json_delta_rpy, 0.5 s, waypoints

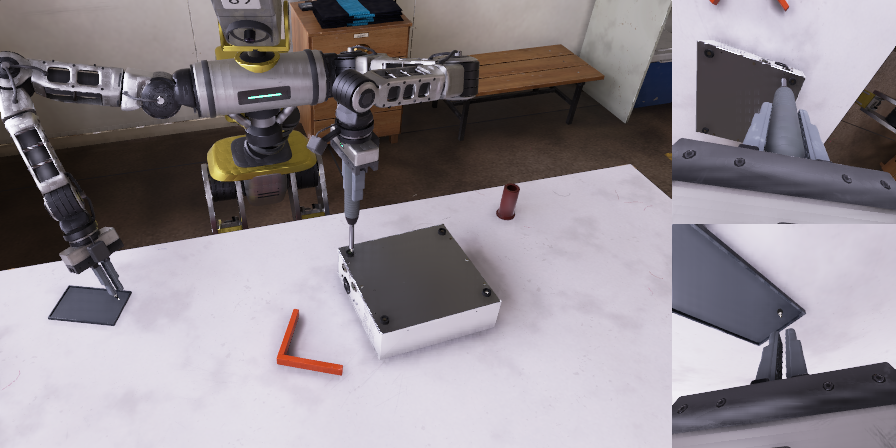R 328 -386 803, 35 26 -90, -59 81 0, 6. L 419 119 1041, 0 0 -100, -99 -16 0, 30. Base. Camera 1271 -139 1710, -74 19 -65, 25 97 0

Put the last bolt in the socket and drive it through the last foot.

{"right": {"position": {"x": -1.0, "y": 0.3, "z": -11.2}, "rotation": {"roll": 0.1, "pitch": 0.5, "yaw": -1.8}, "grip": 0.07}, "left": {"position": {"x": 0.4, "y": -2.7, "z": -15.6}, "grip": 0.00}}
